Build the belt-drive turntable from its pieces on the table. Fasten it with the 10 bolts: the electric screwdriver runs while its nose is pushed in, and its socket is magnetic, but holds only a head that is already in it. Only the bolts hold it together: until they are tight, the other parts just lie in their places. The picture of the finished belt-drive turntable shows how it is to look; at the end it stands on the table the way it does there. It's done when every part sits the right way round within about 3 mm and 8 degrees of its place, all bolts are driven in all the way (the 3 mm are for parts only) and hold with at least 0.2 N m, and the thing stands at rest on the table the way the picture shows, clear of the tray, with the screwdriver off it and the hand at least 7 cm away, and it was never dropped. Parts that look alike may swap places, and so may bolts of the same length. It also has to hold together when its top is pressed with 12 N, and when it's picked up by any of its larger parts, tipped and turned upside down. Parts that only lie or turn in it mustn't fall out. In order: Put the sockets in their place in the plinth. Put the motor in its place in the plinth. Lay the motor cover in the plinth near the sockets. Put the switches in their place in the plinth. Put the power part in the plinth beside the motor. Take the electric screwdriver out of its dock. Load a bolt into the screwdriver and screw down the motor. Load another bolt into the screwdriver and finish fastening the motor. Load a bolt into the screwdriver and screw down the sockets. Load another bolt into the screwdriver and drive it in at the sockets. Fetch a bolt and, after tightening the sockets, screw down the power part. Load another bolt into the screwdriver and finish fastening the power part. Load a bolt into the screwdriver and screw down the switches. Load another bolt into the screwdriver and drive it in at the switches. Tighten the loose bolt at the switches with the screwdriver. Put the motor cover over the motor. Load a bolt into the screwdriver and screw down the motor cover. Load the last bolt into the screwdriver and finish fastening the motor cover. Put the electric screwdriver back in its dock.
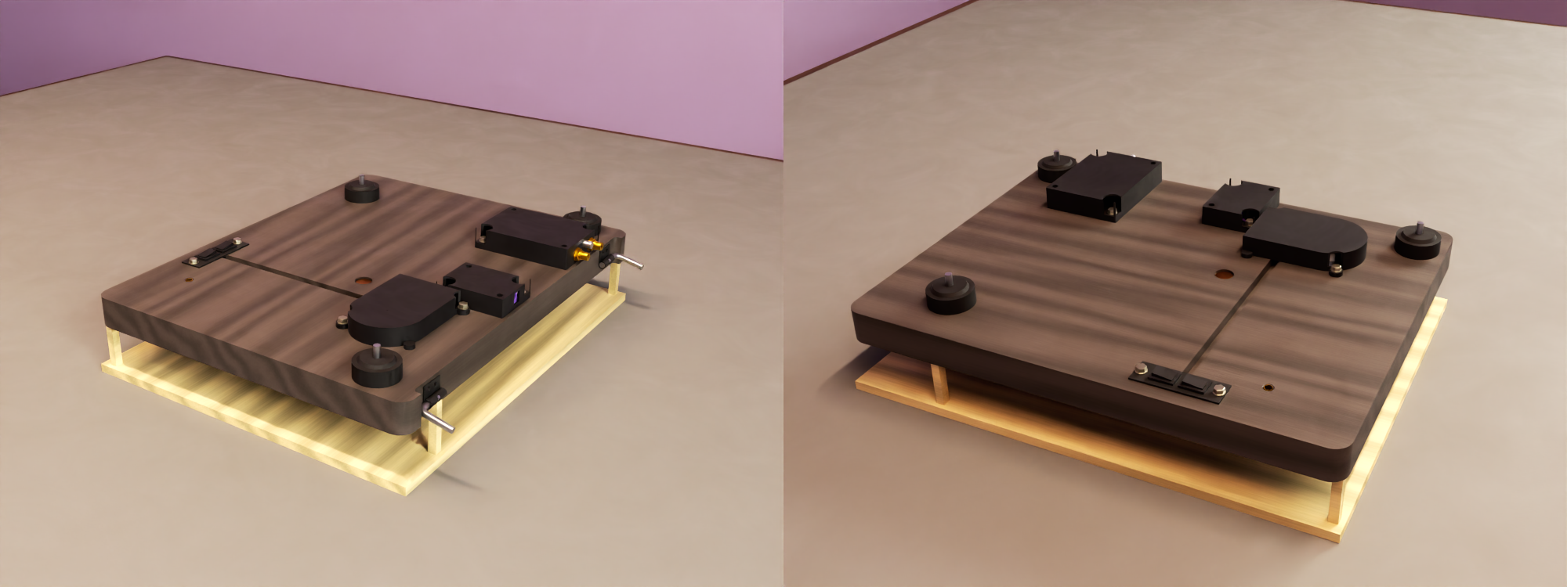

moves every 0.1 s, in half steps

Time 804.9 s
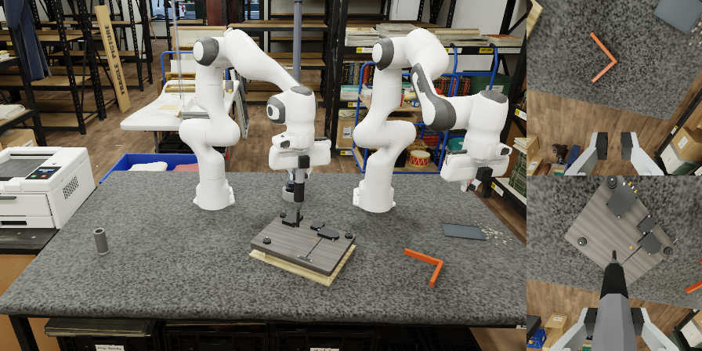C526 R528642540502600496598499520033e461555636 L657639515499600500597501523014e628554626

R396500501500524502500
R394496503500522502500e507508564
R394494503500522502500
R398496505500524502500
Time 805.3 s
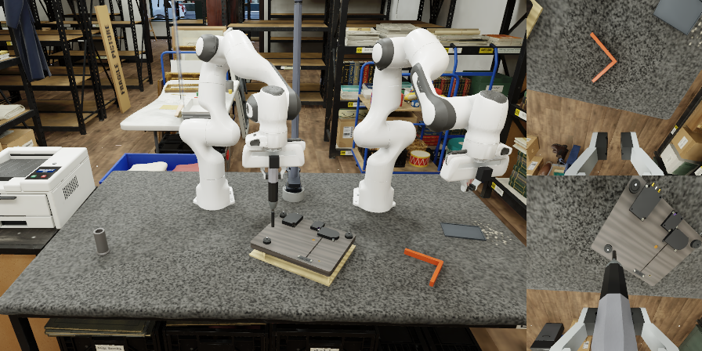C526 R509642541501600495600499505033e462557649 L657639515499600500597501523014e628554626

R398500505500524502500
R400498505500524502500
R398494503500524502500
R396492501500522502500
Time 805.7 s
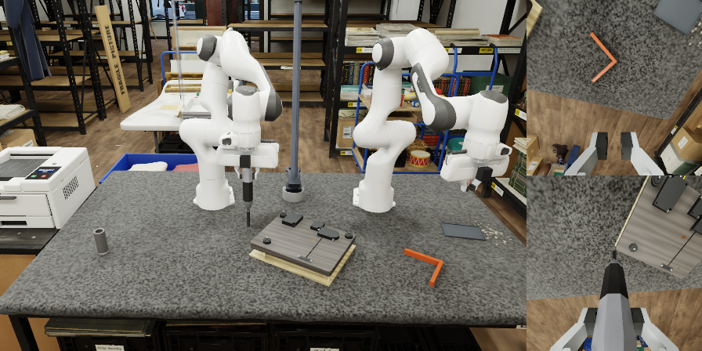C526 R488642541500600495599500488033e462559657 L657639515499600500597501523014e628554626

R394492501500522500500
R394496501502524500500e511506512
R394498501500524502500
R396498503500522502500
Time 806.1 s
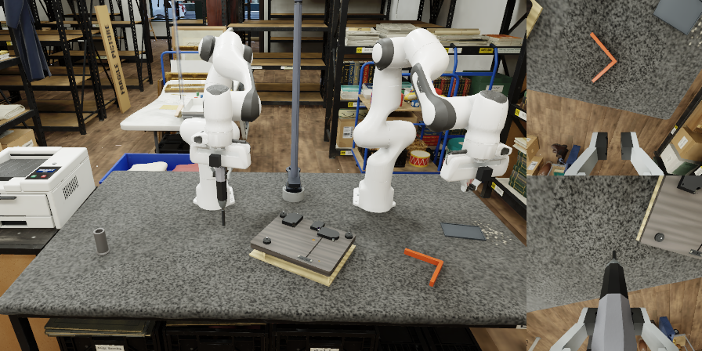C526 R463642542499600496595500470033e463560660 L657639515499600500597501523014e628554626

R398496505500522502500
R398498505500524502500
R396498503500524502500
R396494501500524500500
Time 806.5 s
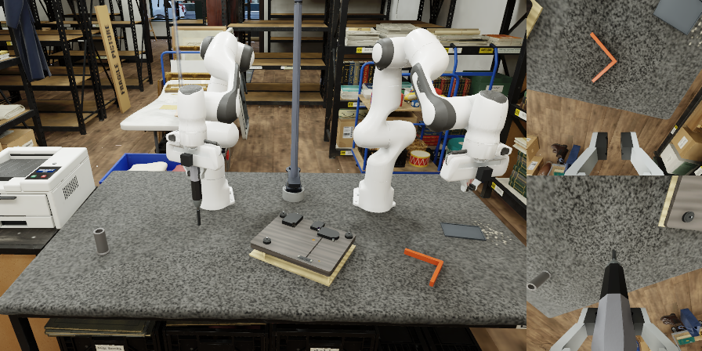C526 R441642543498600496589500454033e464560659 L657639515499600500597501523014e628554626

R396492499500524500500
R394496501500522502500e500490464
R392500503500522502500
R392498503500524500500
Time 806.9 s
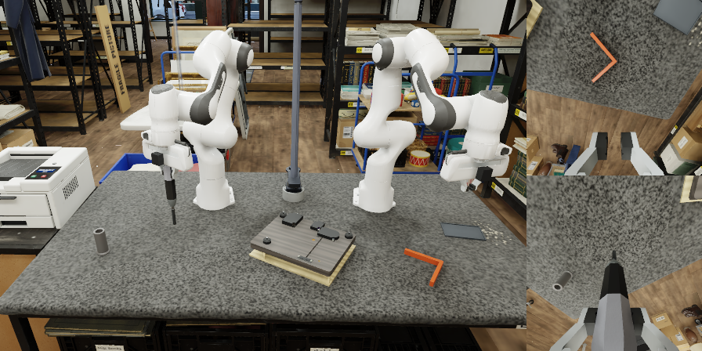C526 R420642543498600496580500440033e464558652 L657639515499600500597501523014e628554626

R392494499500524500500
R394492499500524502500
R392494499500524502500
R390496497500522502500
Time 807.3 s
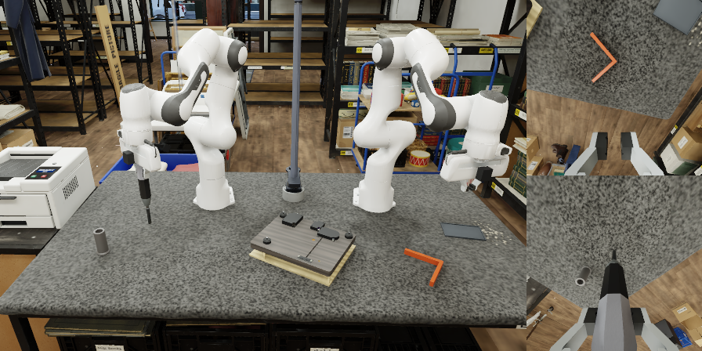C526 R397641543497600497569500427033e458555644 L657639515499600500597501523014e628554626

R388500497500522500500
R392500499500524502500
R394498499500524502500
R396498497500520502500
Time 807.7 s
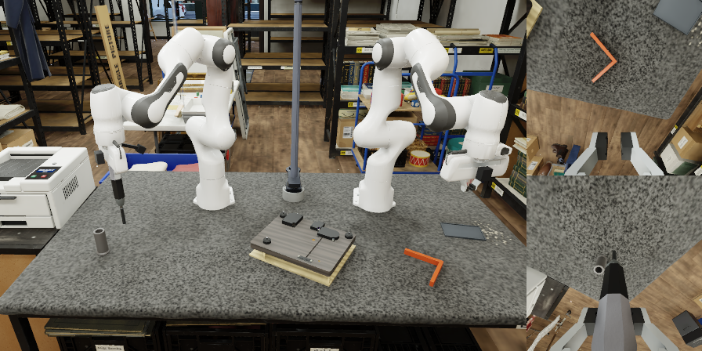C526 R375641543496600498556500417033e448554634 L657639515499600500597501523014e628554626

R398500497500516500500
R410504500498510500500
R428508501498506502500
R452512502
